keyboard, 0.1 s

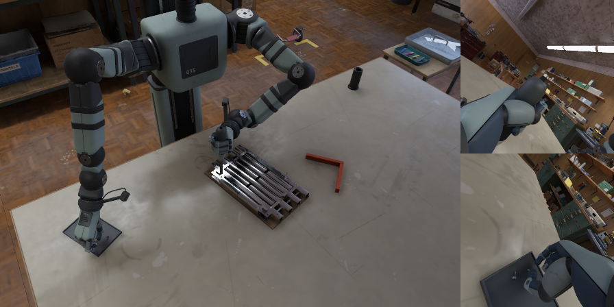R -375 926 547, 0 100 0, -23 0 -97, 4, tips 15 27 90, 15 52 92, 5 36 62, -9 34 55. L -64 747 765, -84 -12 -54, -55 10 83, 0, tips 31 -55 85, 16 -28 62, 5 -27 61, -7 -24 57. Base. Camera 939, 1 71 70, 100 -1 0

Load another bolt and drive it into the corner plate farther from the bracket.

R> f3 x1
